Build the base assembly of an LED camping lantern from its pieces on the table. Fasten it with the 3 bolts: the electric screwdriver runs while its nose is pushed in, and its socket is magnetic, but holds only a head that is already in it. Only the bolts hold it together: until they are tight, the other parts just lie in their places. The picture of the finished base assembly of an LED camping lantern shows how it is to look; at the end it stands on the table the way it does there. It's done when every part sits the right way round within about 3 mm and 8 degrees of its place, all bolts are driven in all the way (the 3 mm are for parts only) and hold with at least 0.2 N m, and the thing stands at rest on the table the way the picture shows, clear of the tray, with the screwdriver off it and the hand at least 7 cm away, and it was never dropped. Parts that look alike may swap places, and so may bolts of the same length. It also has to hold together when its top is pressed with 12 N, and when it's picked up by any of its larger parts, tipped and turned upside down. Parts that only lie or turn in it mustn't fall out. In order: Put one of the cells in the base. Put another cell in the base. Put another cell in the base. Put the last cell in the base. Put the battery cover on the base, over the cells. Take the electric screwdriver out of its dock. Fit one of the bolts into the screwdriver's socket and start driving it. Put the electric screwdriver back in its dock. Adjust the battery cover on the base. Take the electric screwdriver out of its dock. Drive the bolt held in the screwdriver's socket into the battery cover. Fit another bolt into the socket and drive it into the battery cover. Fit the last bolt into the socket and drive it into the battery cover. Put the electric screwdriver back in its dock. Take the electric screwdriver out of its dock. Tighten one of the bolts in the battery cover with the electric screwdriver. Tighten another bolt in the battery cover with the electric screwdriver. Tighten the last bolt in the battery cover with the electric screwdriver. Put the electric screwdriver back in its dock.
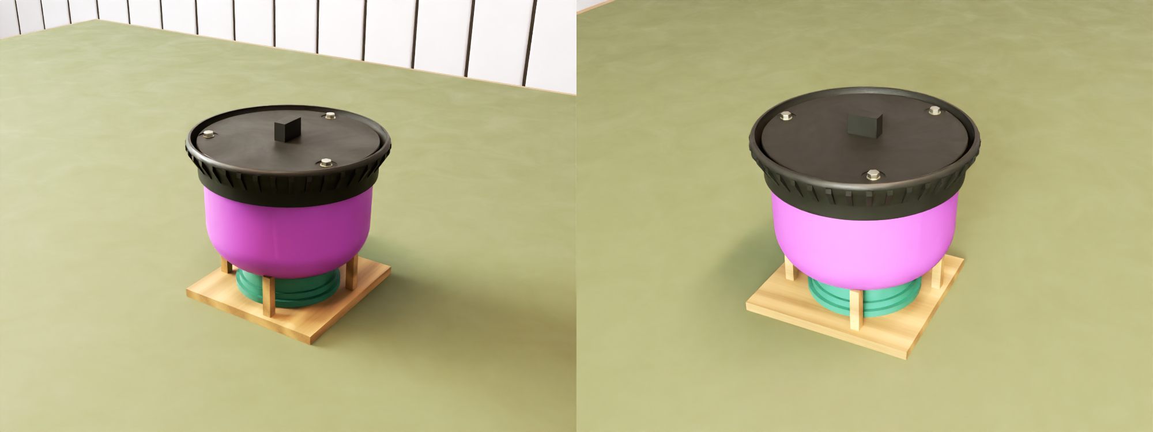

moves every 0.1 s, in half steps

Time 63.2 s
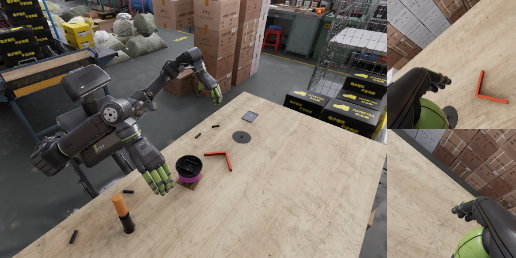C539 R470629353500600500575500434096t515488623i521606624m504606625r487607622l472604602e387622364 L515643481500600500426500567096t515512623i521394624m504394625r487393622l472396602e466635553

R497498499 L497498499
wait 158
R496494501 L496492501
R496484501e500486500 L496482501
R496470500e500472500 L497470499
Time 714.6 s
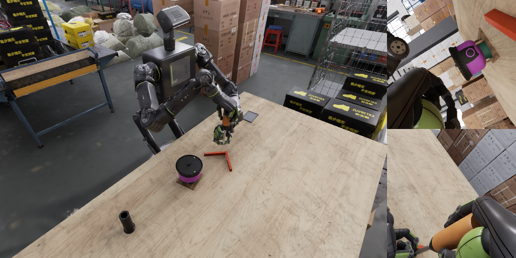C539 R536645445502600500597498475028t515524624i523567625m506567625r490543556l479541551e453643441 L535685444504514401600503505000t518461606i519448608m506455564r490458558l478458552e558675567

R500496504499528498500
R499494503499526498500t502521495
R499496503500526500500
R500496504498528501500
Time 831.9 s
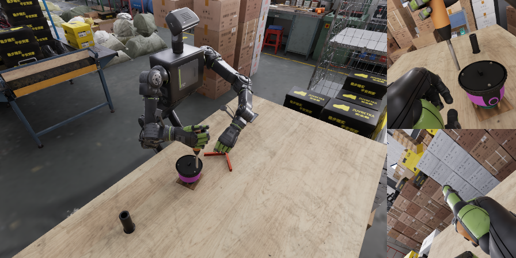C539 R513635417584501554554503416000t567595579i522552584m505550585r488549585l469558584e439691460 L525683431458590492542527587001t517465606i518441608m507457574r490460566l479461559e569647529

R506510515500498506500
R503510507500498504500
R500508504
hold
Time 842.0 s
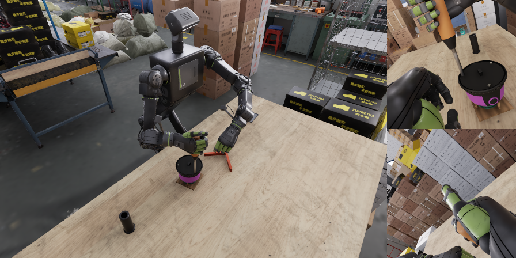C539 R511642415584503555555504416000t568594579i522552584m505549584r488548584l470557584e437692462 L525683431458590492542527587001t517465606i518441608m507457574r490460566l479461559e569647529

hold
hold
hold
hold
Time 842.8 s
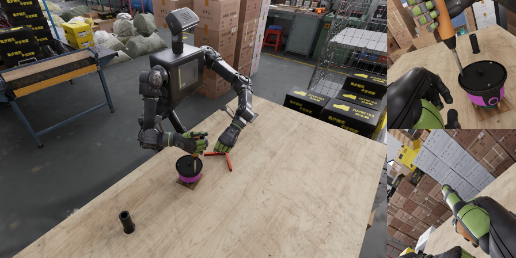C539 R511642415584503555555504416000t568594579i522552584m505549584r488548584l470557584e437692462 L525683431458590492542527587001t517465606i518441608m507457574r490460566l479461559e569647529

hold
hold
hold
hold
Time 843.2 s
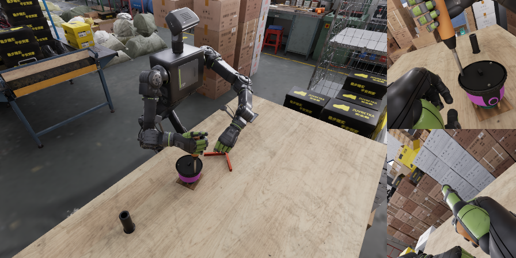C539 R511642415584503555555504416000t568594579i522552584m505549584r488548584l470557584e437692462 L525683431458590492542527587001t517465606i518441608m507457574r490460566l479461559e569647529

hold
hold
hold
hold
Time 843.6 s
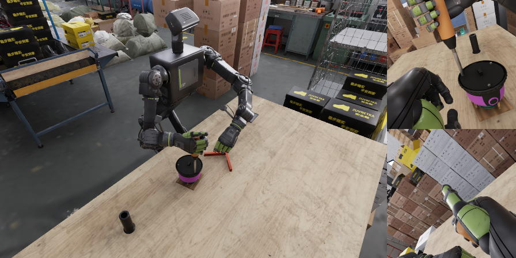C539 R511642415584503555555504416000t568594579i522552584m505549584r488548584l470557584e437692462 L525683431458590492542527587001t517465606i518441608m507457574r490460566l479461559e569647529

hold
hold
hold
hold
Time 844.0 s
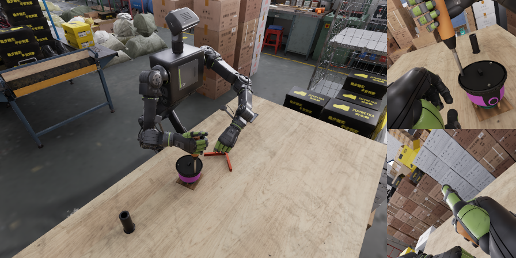C539 R511642415584503555555504416000t568594579i522552584m505549584r488548584l470557584e437692462 L525683431458590492542527587001t517465606i518441608m507457574r490460566l479461559e569647529

hold
hold
hold
hold
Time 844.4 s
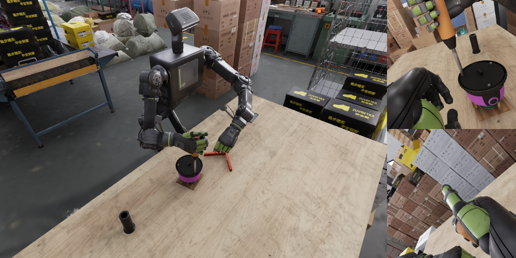C539 R511642415584503555555504416000t568594579i522552584m505549584r488548584l470557584e437692462 L525683431458590492542527587001t517465606i518441608m507457574r490460566l479461559e569647529

hold
hold
hold
hold
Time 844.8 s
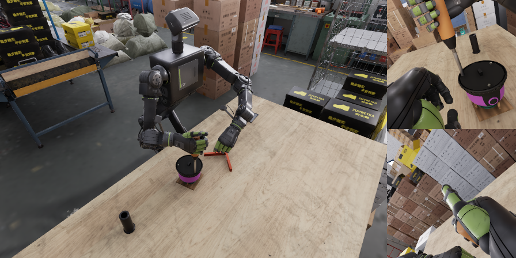C539 R511642415584503555555504416000t568594579i522552584m505549584r488548584l470557584e437692462 L525683431458590492542527587001t517465606i518441608m507457574r490460566l479461559e569647529

hold
R494498500501502497500
R489496498502502495500
R482494496505500490500
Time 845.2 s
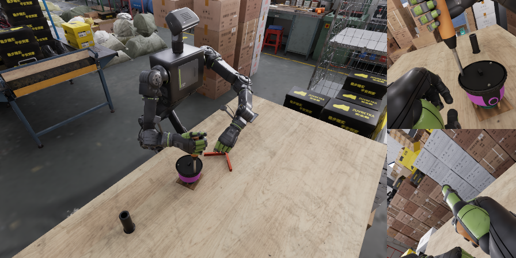C539 R510642415584501554554504416000t568594579i522552584m505549584r488548584l470557584e437692463 L525683431458590492542527587001t517465606i518441608m507457574r490460566l479461559e569647529

R472494493505500485500
R467496493506500481500
R467496493506500481500r500499497
R467496491506500483500
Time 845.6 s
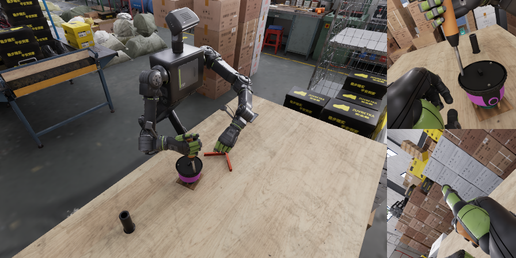C539 R504640413583488554554500416000t568594579i522552584m505549584r488548584l470557584e438694466 L525683431458590492542527587001t517465606i518441608m507457574r490460566l479461559e569647529

R469498490507500480500
R467500491507500480500
R465500492506500481500r500499497
R465502492506500481500l500499499
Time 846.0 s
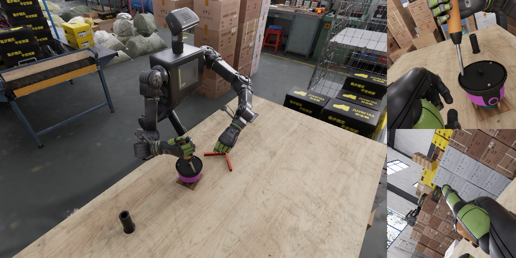C539 R498640411581476553554497416000t568594579i522552584m505549584r488547584l470557584e439696469 L525683431458590492542527587001t517465606i518441608m507457574r490460566l479461559e569647529

R467502493506500481500
R468504495506498483500
R470504494506498483500
R480498497504500488500i500499496
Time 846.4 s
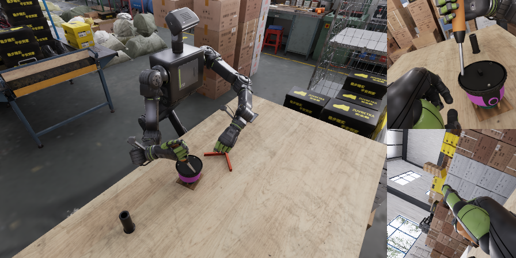C539 R489640408576461552554493416000t568594579i522552584m505549584r488547584l470557584e441697472 L525683431458590492542527587001t517465606i518441608m507457574r490460566l479461559e569647529

R494494500
R499484503
R500476504r500499497
R505470513497498503500m500499496
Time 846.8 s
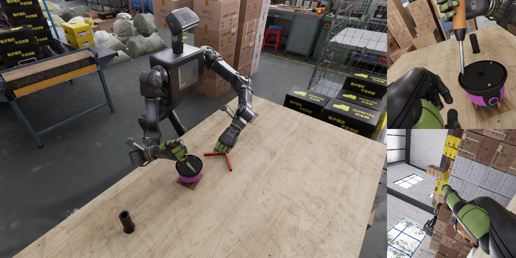C539 R489638408575459552554493416000t568594579i522551584m505549584r488547583l470556584e441697471 L525683431458590492542527587001t517465606i518441608m507457574r490460566l479461559e569647529

R512470526495494508500
R524476547494490517500r500499497
R535484566490486525500e483498496
R544484577487484528500
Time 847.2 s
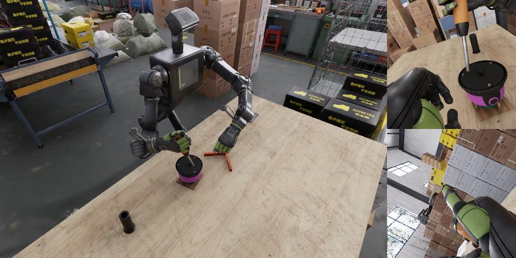C539 R494635417576470558560496420000t568594579i522551584m505549584r488547583l470556584e439696470 L525683431458590492542527587001t517465606i518441608m507457574r490460566l479461559e569647529

R550482582485482529500r500499497
R552484581485482529500
R552488577487482528500
R544496565488486524500
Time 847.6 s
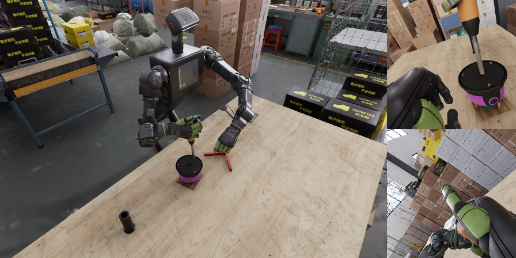C539 R505633434571492570571502429000t568594579i522551584m505549584r488547583l470556584e435694466 L525683431458590492542527587001t517465606i518441608m507457574r490460566l479461559e569647529

R528502547491490516500
R514502527495494508500
hold
hold
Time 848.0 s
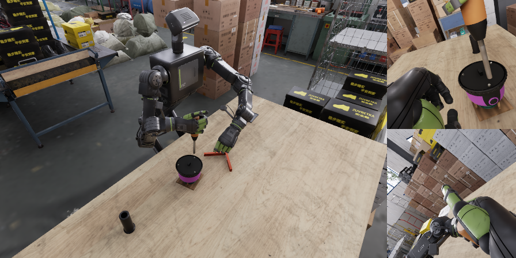C539 R509634440567500574574505433000t568594579i522551584m505549584r488547583l470556584e434693464 L525683431458590492542527587001t517465606i518441608m507457574r490460566l479461559e569647529

hold
R501496504497500503500
hold
R500496504498500501500
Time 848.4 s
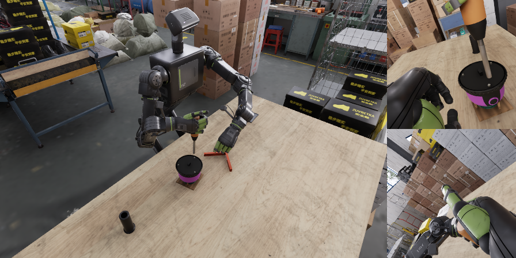C539 R509634440567501574574505433000t568594579i522551584m505549584r488547583l470556584e434692464 L525683431458590492542527587001t517465606i518441608m507457574r490460566l479461559e569647529

hold
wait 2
R501498504
R503506507496500500500
R507514512494500500500
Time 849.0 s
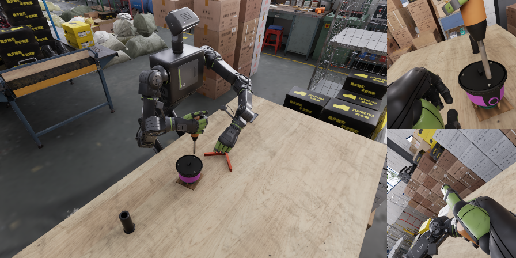C539 R509635441567501574574504433000t568594579i522551584m505549584r488547583l470556584e434693465 L525683431458590492542527587001t517465606i518441608m507457574r490460566l479461559e569647529

R505516513
R503512507
R500506504498500501500
hold
